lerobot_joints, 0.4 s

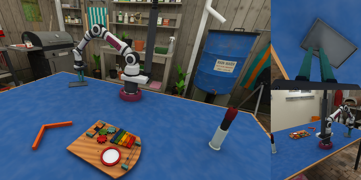R joints 92 53 82 -15 53 2, -21 -477 28, -1 0 -100, 95 -31 -1, 17. Camera 786 292 485, -85 -28 -46, -34 94 7
{"j1.pos": 92.4, "j2.pos": 53.1, "j3.pos": 81.6, "j4.pos": -14.8, "j5.pos": 53.0, "j6.pos": 1.8, "grip.pos": 21}

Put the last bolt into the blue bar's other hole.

{"j1.pos": 91.9, "j2.pos": 53.2, "j3.pos": 83.5, "j4.pos": -14.2, "j5.pos": 50.6, "j6.pos": -13.7, "grip.pos": 0}
